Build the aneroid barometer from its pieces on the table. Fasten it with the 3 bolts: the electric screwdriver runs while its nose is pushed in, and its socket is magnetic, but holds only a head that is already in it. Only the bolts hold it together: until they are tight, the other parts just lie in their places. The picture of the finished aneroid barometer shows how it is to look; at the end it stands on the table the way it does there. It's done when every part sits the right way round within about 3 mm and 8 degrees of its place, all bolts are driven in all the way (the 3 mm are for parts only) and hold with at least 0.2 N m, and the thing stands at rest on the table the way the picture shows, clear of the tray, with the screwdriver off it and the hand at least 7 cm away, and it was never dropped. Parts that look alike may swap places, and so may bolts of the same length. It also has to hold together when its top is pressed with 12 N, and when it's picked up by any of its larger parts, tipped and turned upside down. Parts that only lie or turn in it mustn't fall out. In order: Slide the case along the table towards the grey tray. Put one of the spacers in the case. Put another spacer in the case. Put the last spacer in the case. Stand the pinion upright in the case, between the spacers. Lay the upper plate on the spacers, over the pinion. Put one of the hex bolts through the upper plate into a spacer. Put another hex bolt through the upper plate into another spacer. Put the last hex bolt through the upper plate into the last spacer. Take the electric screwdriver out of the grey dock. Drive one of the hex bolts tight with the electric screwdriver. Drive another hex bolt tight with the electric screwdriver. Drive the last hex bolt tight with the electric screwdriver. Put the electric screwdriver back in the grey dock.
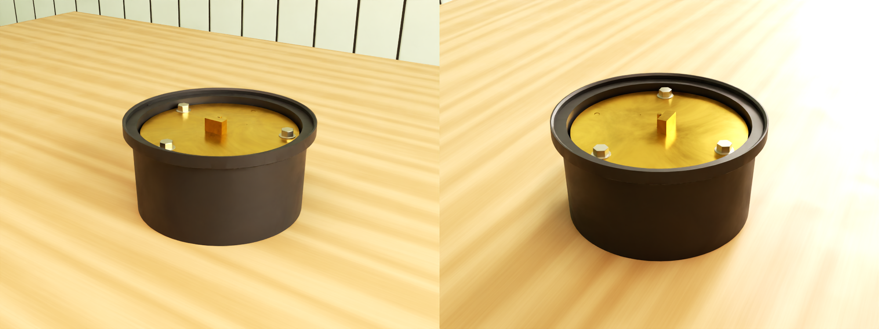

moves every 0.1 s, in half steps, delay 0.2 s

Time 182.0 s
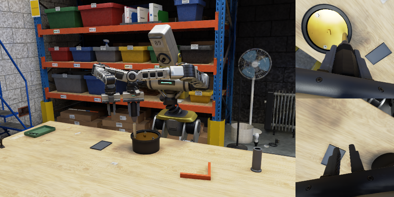C513 R443617631500600500597500522019e414555697 L480605584501600500400501491034e552549590

L501510498
L502510499
L502510499
L502510499
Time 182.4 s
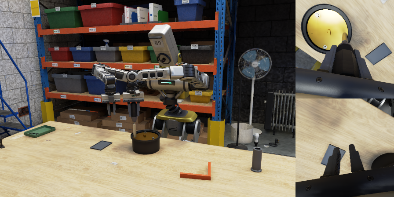C513 R443617631500600500597500522019e414555697 L480605584500600500400500491034e552549590

L501510498
L499512498
hold
hold
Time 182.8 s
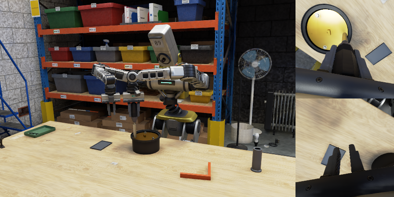C513 R443617631500600500597500522019e414555697 L480606584500600500400500491034e552549590

L501512498
hold
L501512498
L499512498
